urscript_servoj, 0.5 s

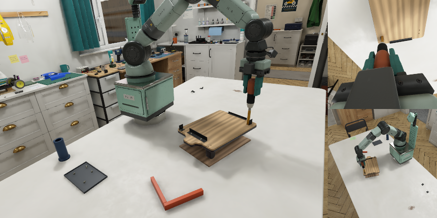R joints -21 43 -24 88 20 54 98, 539 20 235, -1 0 -100, -95 30 1, 34. Camera 717 -763 517, -57 71 -41, 80 59 -8
servoj([-0.3620, 0.7514, -0.4153, 1.5350, 0.3508, 0.9366, 1.7130])
rq_move(162)

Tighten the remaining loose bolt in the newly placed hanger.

servoj([-0.3601, 0.7584, -0.4117, 1.5419, 0.3558, 0.9201, 1.7088])
rq_move(189)
